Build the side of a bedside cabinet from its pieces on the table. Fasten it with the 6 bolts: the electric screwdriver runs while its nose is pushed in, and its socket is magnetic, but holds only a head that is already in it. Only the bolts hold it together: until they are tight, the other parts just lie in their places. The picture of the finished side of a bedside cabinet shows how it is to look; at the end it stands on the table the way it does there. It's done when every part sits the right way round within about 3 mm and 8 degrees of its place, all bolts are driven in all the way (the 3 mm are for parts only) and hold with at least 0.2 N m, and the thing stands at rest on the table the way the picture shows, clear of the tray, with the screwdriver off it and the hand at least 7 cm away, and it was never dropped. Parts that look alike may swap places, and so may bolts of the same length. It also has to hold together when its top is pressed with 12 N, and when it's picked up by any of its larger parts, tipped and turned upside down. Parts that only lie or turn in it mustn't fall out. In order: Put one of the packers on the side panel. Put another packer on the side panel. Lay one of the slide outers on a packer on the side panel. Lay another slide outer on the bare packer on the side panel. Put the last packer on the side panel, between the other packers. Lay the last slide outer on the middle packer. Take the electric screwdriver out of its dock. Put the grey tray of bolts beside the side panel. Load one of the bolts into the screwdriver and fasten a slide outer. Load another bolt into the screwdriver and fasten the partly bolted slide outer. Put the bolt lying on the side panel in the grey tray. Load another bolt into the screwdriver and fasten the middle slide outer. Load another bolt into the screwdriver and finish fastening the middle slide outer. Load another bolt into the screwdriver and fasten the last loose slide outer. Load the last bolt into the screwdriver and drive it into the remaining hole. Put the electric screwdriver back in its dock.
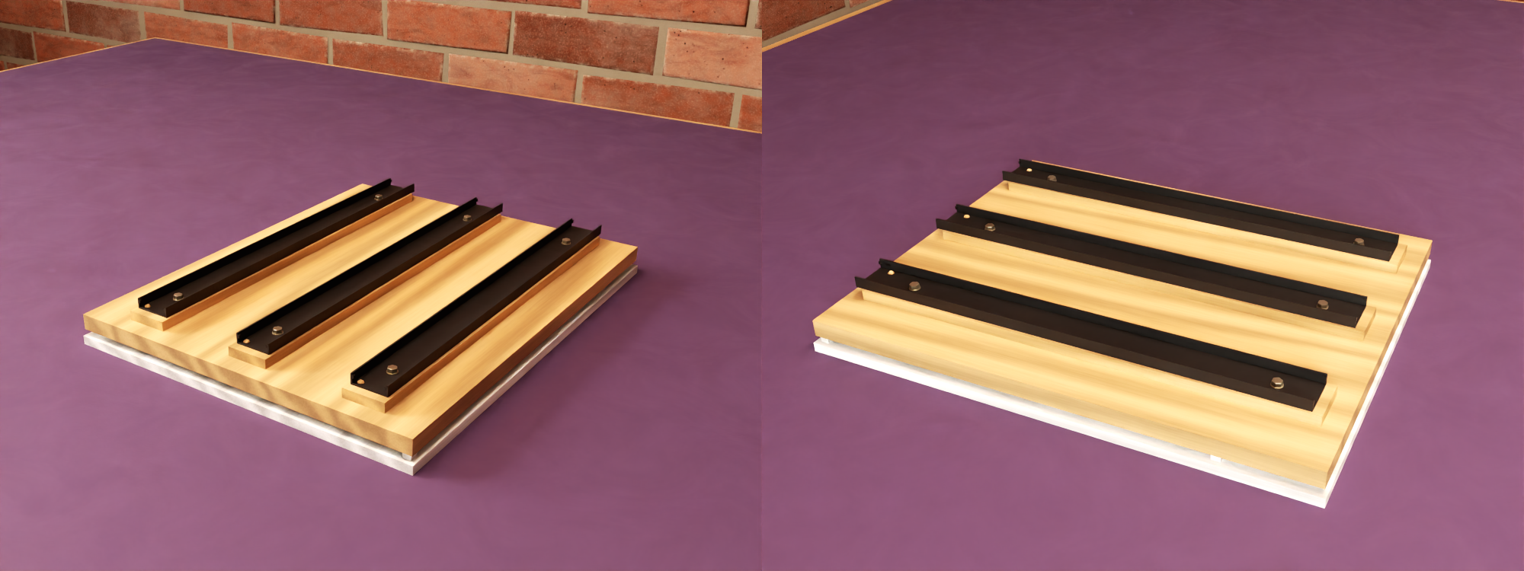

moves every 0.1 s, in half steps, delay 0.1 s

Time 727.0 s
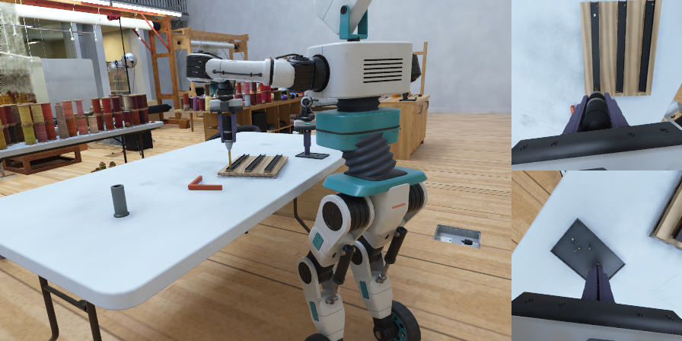C515 R563597685500600500400500500002e633520660 L469561608500600501599500487037e458487536

L498510499
hold
hold
L501510498
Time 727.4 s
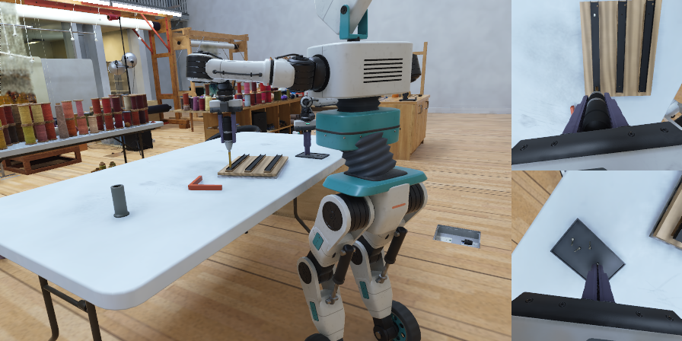C515 R563597685500600500400500500002e633520660 L469562608500600501599500487037e458487536

hold
L498510499
L498510499
hold
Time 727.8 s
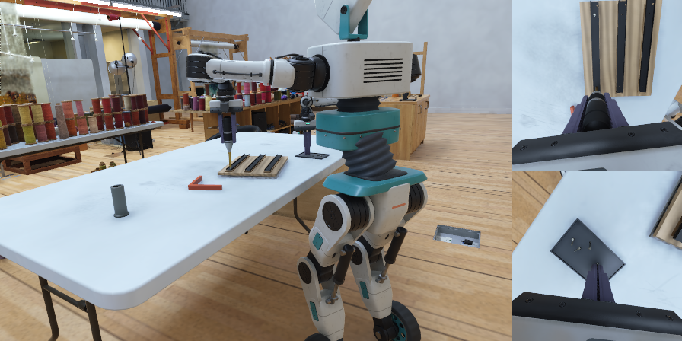C515 R563597685500600500400500500002e633520660 L469562608500600501599500487037e458487536

hold
hold
L498510499
hold
